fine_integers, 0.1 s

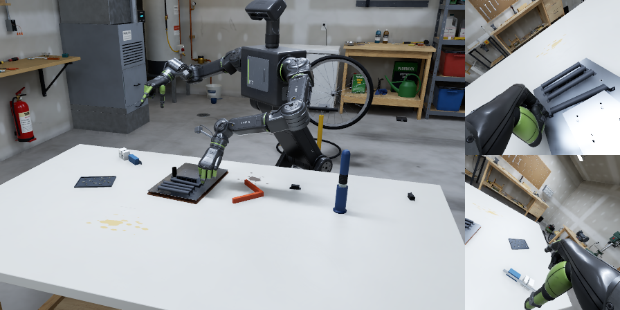R 520 -239 1018, 33 9 -94, 91 24 34, 72, tips 15 -12 123, 15 106 123, 6 43 75, -10 40 66, -21 39 59. L 519 223 803, 8 -12 -99, -82 -57 0, 0, tips 21 -44 80, 18 -48 125, 6 -44 74, -10 -41 66, -22 -39 60. Base. Camera 1229 1495 1476, -52 -78 -36, -83 55 0
52030,-23933,101772,17680,23029,4097,7188,1506,-1241,12285,1505,10568,12338,589,4326,7457,-981,3996,6579,-2135,3925,5944,51863,22304,80329,27160,-14295,1924,0,2099,-4412,8017,1766,-4770,12454,602,-4363,7445,-969,-4059,6610,-2237,-3899,5976,0,0,0

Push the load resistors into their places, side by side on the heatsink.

52016,-23934,101779,17683,23033,4087,7232,1484,-1248,12323,1504,10621,12349,587,4325,7447,-985,4031,6577,-2124,3907,5888,51827,22262,80213,27159,-14303,1919,0,2097,-4422,8002,1728,-4826,12435,601,-4367,7440,-972,-4065,6608,-2238,-3897,5980,-1,2,-1
